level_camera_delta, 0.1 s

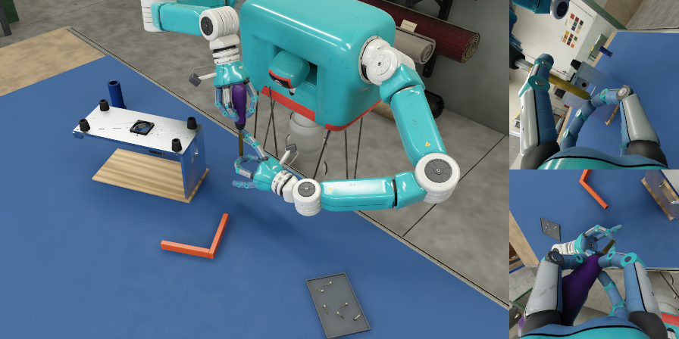R -32 652 932, 21 89 -39, 35 31 88, 24, tips 0 -22 121, 17 0 118, 0 16 119, -20 0 120. L -33 784 926, -76 0 65, 63 23 74, 0, tips 0 5 111, 75 0 122, 0 -5 111, -77 0 122. Base. Camera 910, 0 66 75, 100 -1 0

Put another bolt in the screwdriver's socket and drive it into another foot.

R500500500500500500485t499526482i476490484m499485492r528490481 L500500500t500495496i500500500m500510491r501500501 B500500500
